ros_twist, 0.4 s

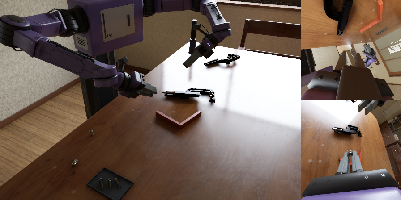R 523 -169 115, 21 81 -54, 65 30 70, 13. L 510 63 154, -22 -80 -56, 67 -54 51, 30. Camera 1121 -758 600, -61 59 -53, 70 71 -1

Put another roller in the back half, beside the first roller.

right_twist: {linear: {x: -0.042, y: 0.128, z: 0.056}, angular: {x: 0.81, y: -0.31, z: 0.02}}
right_gripper: {position: 0.000}
left_twist: {linear: {x: 0.001, y: -0.099, z: 0.000}, angular: {x: -0.98, y: -0.30, z: -0.18}}
left_gripper: {position: 0.030}
